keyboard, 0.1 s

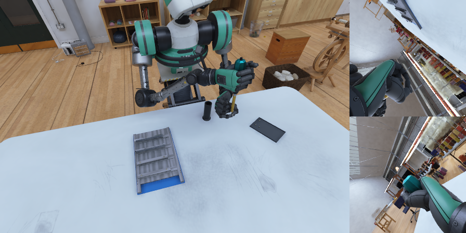R 264 296 508, 98 -14 16, 13 -20 -97, 0, tips 36 64 103, 20 37 72, 5 36 72, -9 31 70, -21 29 68. L 221 497 485, 38 -16 -91, 91 -8 40, 0, tips 18 -40 106, 19 -53 108, 7 -44 70, -10 -41 62, -21 -40 56. Base. Camera 694, -4 71 70, 100 5 0

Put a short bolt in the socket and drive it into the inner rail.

R> thumb -1 0 0 L> a1 w2
